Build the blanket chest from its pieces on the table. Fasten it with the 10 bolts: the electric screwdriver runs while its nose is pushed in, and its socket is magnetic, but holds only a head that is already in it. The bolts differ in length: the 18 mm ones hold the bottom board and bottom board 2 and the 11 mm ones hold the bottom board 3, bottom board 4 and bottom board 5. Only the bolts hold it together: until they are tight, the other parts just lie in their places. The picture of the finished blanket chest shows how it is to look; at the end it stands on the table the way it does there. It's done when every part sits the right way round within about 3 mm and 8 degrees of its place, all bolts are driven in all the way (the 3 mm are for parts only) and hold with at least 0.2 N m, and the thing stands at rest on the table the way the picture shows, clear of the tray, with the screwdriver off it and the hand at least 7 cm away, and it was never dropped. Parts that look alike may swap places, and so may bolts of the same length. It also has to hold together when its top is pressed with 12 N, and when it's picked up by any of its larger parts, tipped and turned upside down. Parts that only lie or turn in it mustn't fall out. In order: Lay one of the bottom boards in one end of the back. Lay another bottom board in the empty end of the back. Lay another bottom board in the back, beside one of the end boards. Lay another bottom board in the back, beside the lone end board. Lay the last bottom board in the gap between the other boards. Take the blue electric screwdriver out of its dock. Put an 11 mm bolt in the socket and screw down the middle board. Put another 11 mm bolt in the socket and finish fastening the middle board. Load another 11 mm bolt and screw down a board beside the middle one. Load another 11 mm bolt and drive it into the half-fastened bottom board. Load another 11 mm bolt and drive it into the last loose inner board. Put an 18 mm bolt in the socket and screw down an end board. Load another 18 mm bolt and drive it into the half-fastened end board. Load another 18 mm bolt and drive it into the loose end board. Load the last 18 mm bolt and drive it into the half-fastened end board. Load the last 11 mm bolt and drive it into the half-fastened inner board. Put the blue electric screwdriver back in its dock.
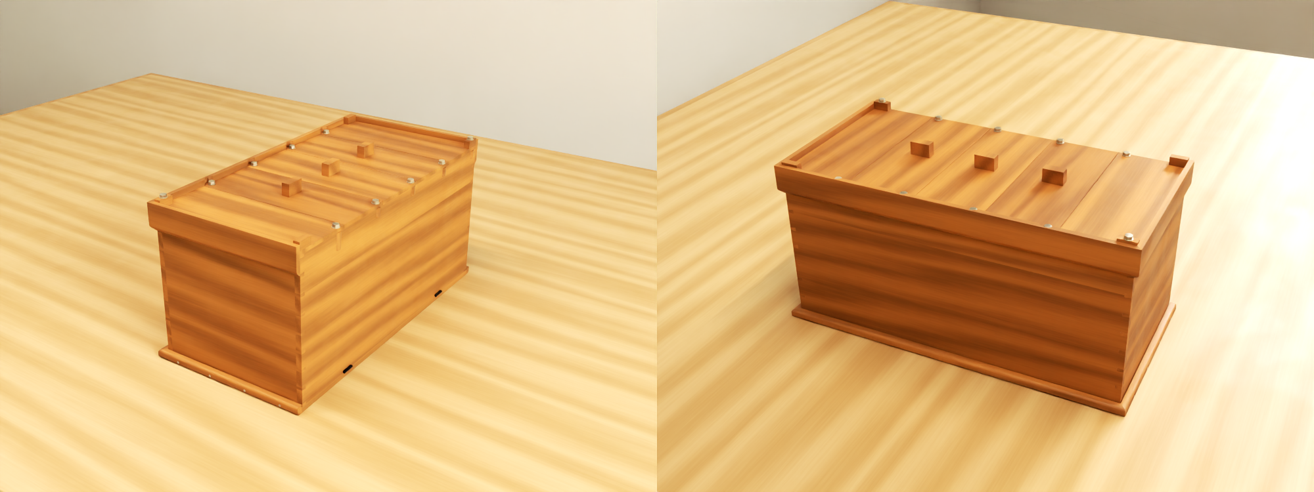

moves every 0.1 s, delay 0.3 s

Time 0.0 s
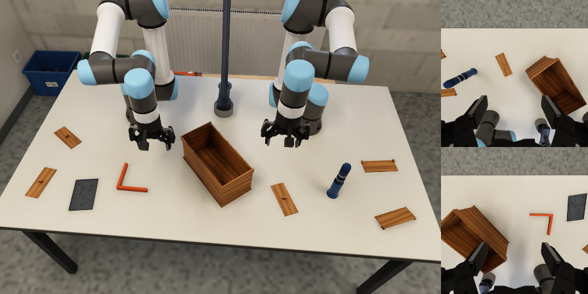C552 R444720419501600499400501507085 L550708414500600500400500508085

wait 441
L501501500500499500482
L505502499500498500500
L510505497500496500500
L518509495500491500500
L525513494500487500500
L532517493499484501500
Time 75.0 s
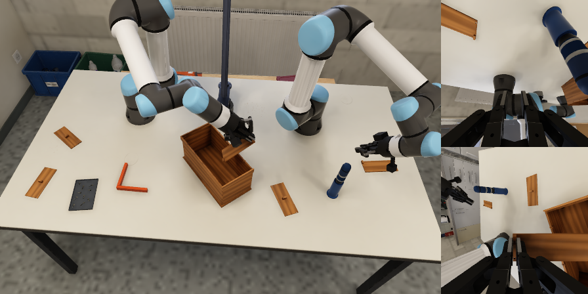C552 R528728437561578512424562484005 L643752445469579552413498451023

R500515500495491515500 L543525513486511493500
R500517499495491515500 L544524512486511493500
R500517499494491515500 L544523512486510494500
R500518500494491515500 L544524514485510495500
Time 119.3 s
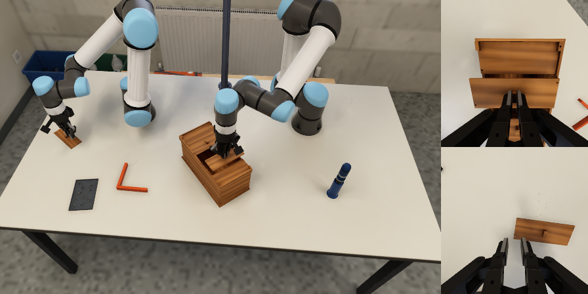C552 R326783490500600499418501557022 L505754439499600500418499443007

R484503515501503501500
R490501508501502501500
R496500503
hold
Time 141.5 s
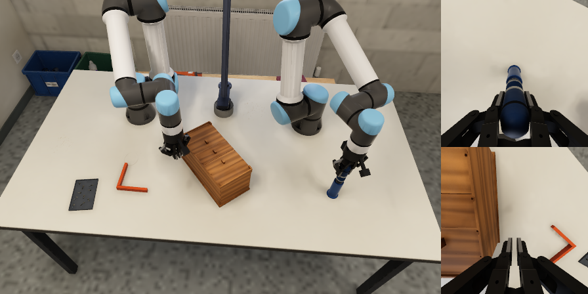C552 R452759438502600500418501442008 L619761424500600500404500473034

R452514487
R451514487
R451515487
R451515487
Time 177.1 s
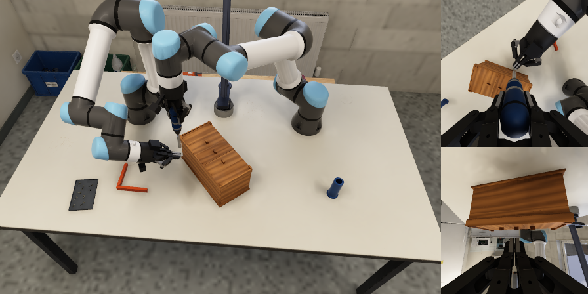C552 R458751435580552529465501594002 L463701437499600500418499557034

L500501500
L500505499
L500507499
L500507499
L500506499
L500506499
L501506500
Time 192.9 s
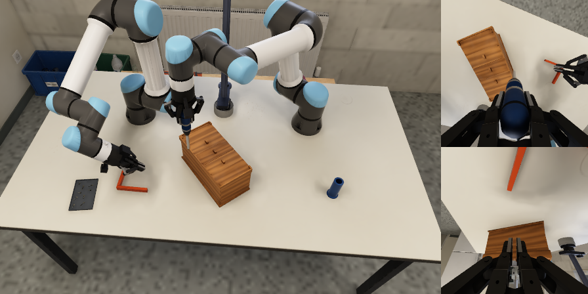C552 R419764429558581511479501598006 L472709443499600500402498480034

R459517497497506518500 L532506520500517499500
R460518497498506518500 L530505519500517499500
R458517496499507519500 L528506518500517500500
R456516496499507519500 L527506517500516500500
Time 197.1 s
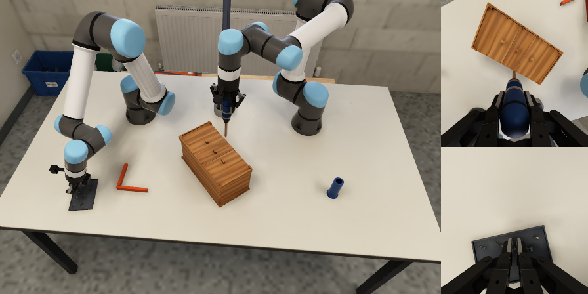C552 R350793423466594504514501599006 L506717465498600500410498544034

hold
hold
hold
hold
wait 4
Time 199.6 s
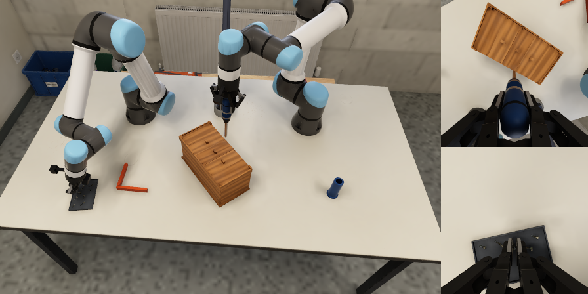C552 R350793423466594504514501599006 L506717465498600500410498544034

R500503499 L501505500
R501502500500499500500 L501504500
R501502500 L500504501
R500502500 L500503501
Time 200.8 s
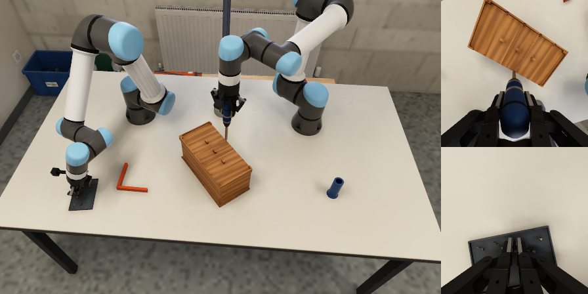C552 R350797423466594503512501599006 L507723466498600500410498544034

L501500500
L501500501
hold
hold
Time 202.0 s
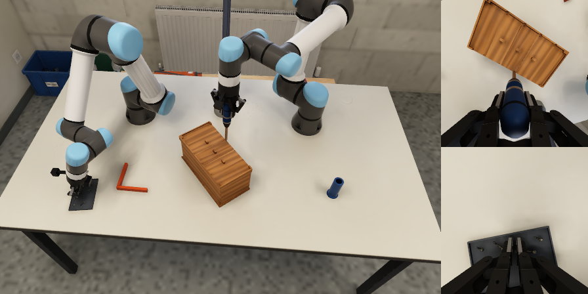C552 R350797423466594503512501599006 L507723465498600500410498544034

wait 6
R500501501500500500494
hold
hold
hold
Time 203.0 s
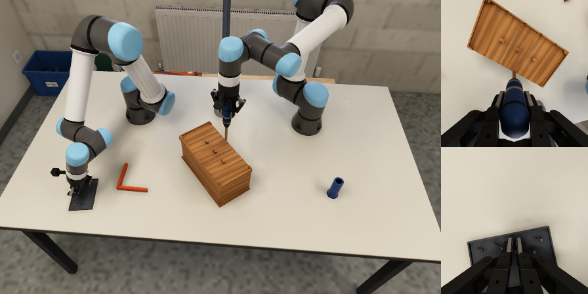C552 R350797423466594503512501599002 L507724465498600500410498544034

L500500500
L500501500
R499499500 L500502500
R499494500
R499490500 L500500501
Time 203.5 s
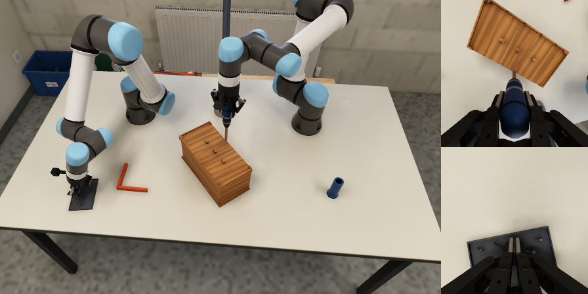C552 R350797423466594503512501599002 L507724465498600500410498544034

R500488500
R500491500
R500495500
hold
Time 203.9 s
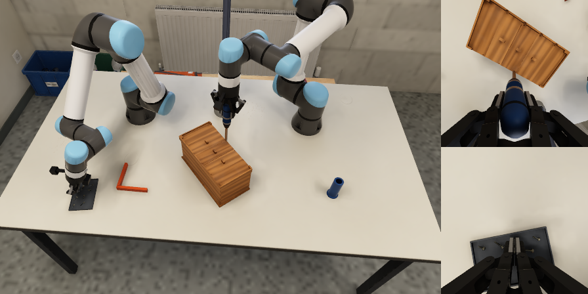C552 R349794423466594503512501599002 L507725466498600500410498544034

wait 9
R501499500 L500501500
R503498500 L500503500
R507498501500499498500 L500505500
R511497502500499497500 L500506500
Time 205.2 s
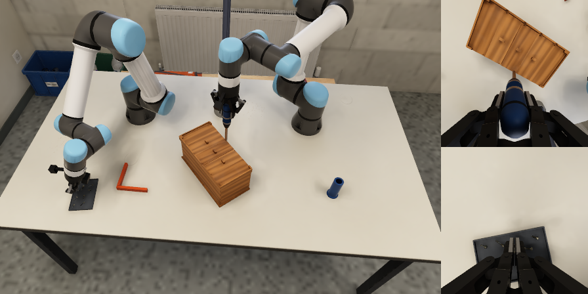C552 R349792423466594503512501599002 L507725466498600500410498544034

R515495503500498496500 L500505500
R520494503499498494500 L501504499
R525493504499498493500 L501504499
R529490506499497492500
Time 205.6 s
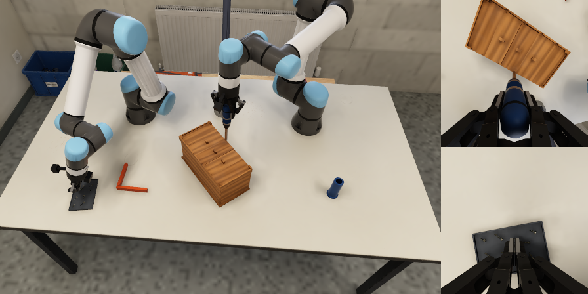C552 R353791424469595502511501599002 L507725466498600501410498544034

R534488507500496491500 L500504500
R538488507500496489500
R539489507500496489500
R539489508500496488500
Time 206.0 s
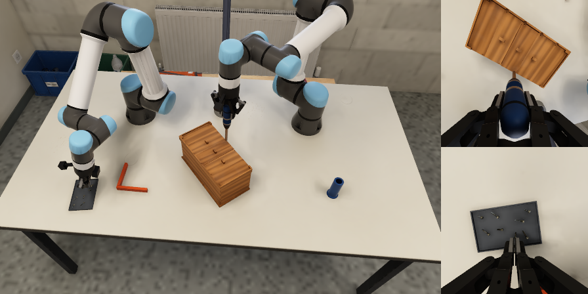C552 R367787426480598500506502600002 L507725465498600501410498544034

R538490509500496488500
R539489510500496488500 L500505500
R541487510500496488500
R540487510501496489500
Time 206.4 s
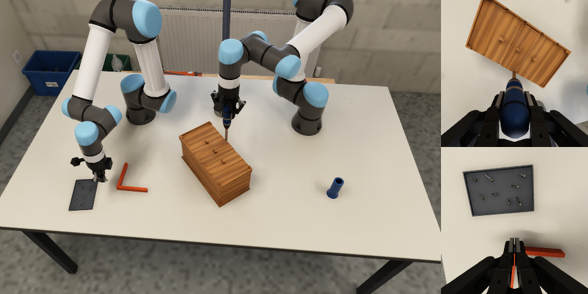C552 R383782430496600499500501600002 L507726465499600501410498544034

R541487508501496489500
R540488506501496488500
R540488506501496488500
R539488508501496488500
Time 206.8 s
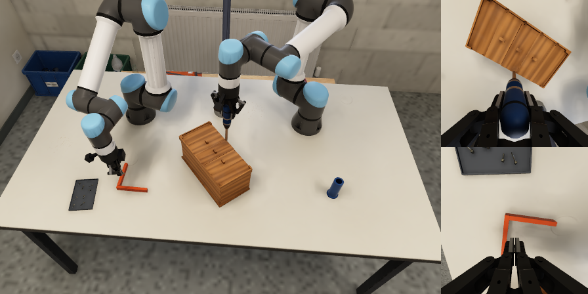C552 R401777434512599499494502600002 L507726465499600501410499544034

R540487509502496488500
R542487509502496488500
R542487509502496488500
R542487508502495488500
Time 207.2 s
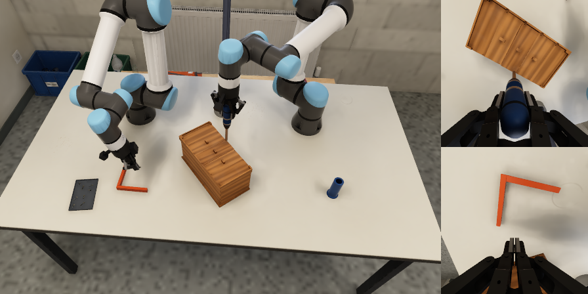C552 R419771438528596502488501599002 L507726466499600500410498544034

R540488508502495489500 L500505499
R539489508502496489500
R538489509502496488500 L500505499
R538487509502496488500
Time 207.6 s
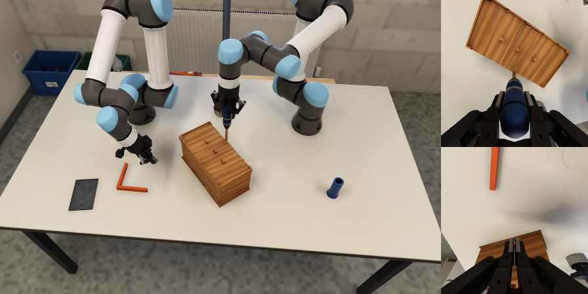C552 R435766441541591507482501598002 L507726465499600500410499544034

R540487509503496488500 L499506500
R542487509503496488500
R542489508503496489500
R541490508503496489500 L500506501
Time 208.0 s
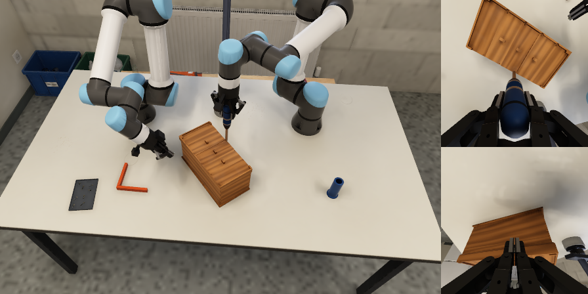C552 R454761446556582513475501597002 L507726465499600500410499544034

R539493508503496489500
R537494509503496489500
R533497508503497490500 L501507500
R528500506503498491500
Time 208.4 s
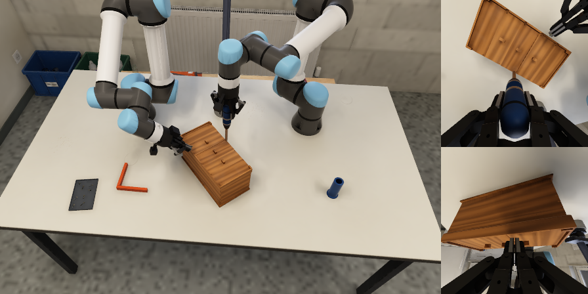C552 R472756450566572520469501595002 L507726465498600500410498544034

R520505504502498493500
R512509502501498496500
R506511500
R502509500
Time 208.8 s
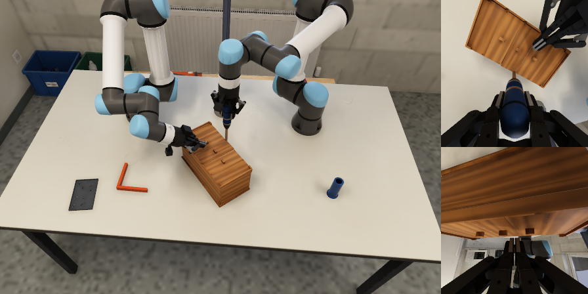C552 R484756453573563526465501594002 L507726465499600501410499544034

R500506500 L501508500
R499504500
R500503500 L500509499
R500503500 L500511499
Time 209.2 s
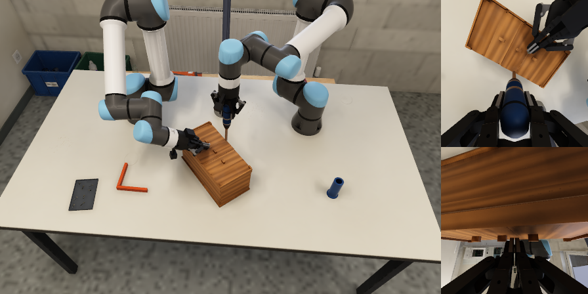C552 R485760453574562527465501593002 L507726466498600501410498544034

L500511500
hold
L500510501
hold
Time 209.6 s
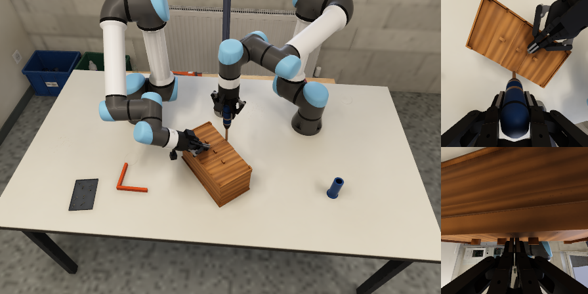C552 R485761453574562527465501594002 L507726465499600500410499544034

hold
hold
hold
hold
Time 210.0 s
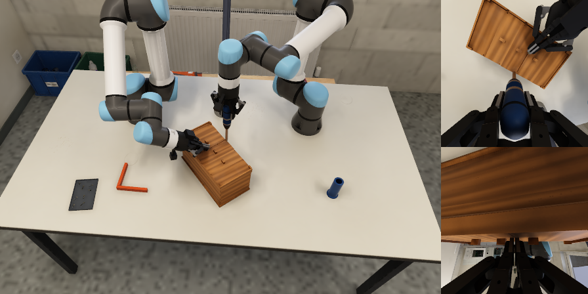C552 R485761453574562527465501594002 L507726465498600500410499544034

hold
L500511500
hold
hold
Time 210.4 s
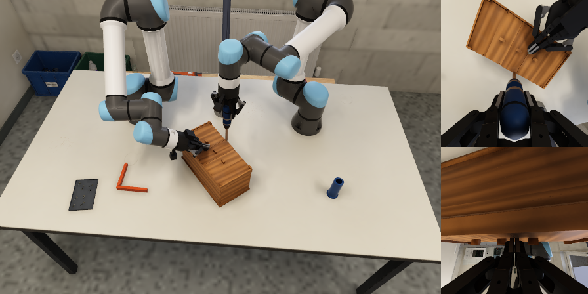C552 R485761453574562527465501594002 L507726465499600500410499544034

L500511501
hold
hold
hold
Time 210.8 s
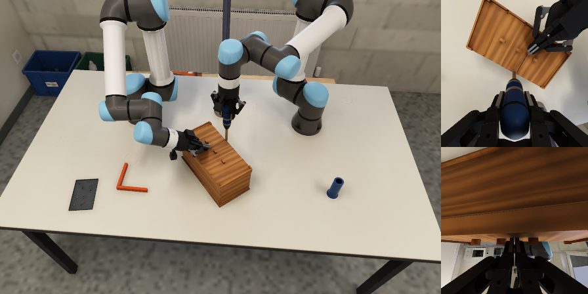C552 R485761453574562527465501594002 L507726465499600500410499544034

hold
hold
hold
hold
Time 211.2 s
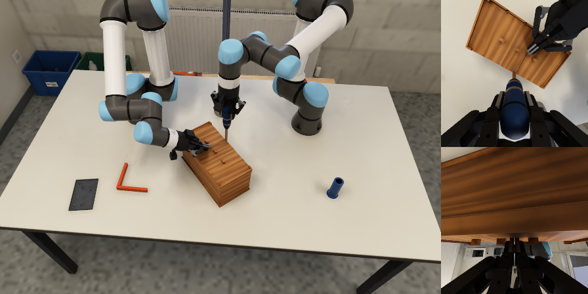C552 R485761453574562527465501594002 L507726465499600500410499544034

hold
hold
hold
hold
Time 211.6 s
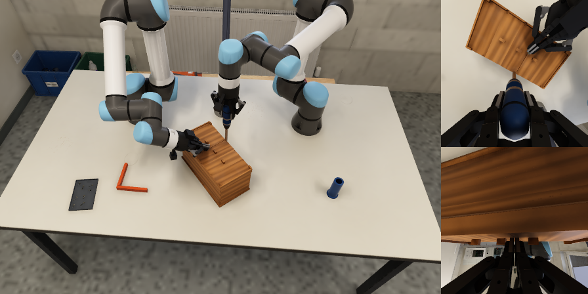C552 R485761453574562527465501594002 L507726465499600500410499544034

hold
hold
hold
L501511501
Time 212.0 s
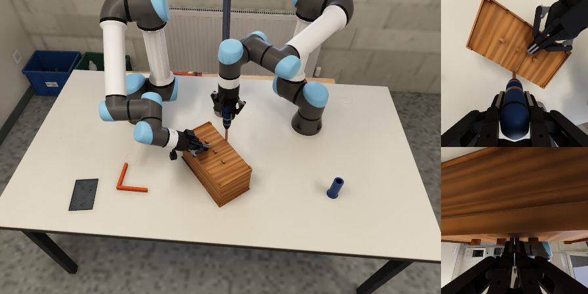C552 R485761453574562527465501594002 L507726465499600500410499544034

hold
hold
hold
hold
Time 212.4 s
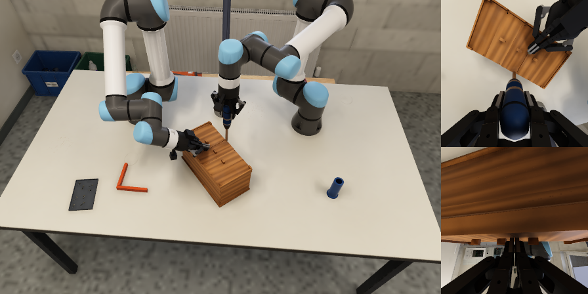C552 R485761453574562527465501594002 L507726465499600500410499544034

hold
L499511501
hold
hold
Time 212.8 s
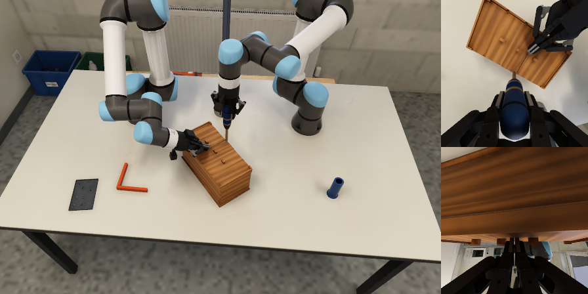C552 R485761453574562527465501594002 L507726465499600499410499544034

hold
hold
hold
hold
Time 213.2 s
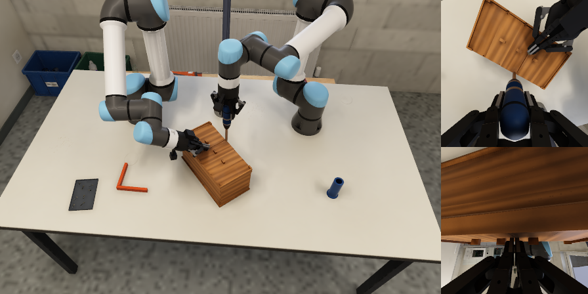C552 R485761453574562527465501594002 L507726465499600499410499544034

hold
L501510502
L501507502
L501503501
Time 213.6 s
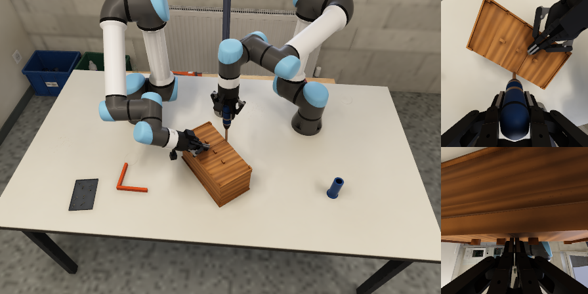C552 R485761453574562527465501594002 L507726465499600499410499544034

L500499501
L501498501
L501498501
L500500500
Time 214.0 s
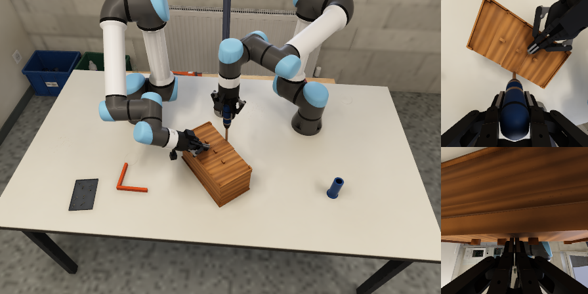C552 R485761453574562527465501594002 L507725465499600499410499544034

L500502500
L500504500
L500505500
L500506500
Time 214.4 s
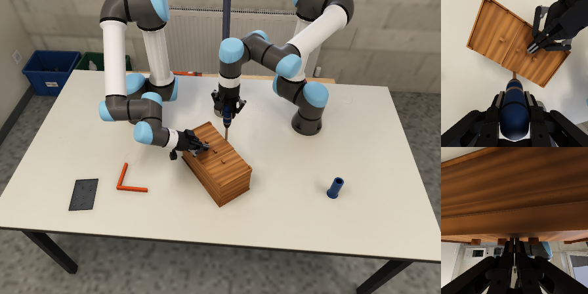C552 R485761453574562527465501594002 L507725466498600500410498544034

hold
L500504499
hold
L499504500
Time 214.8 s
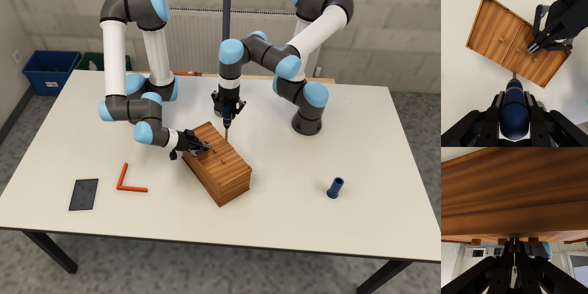C552 R485761453574562527465501594002 L507726465498600500410498544034

hold
hold
L500504500
hold
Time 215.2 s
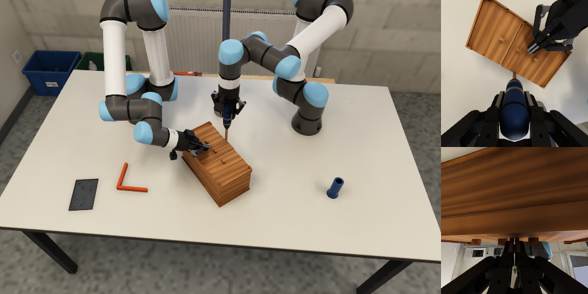C552 R485761453574562527465501594002 L507726465499600500410499544034

hold
hold
L500505500
hold
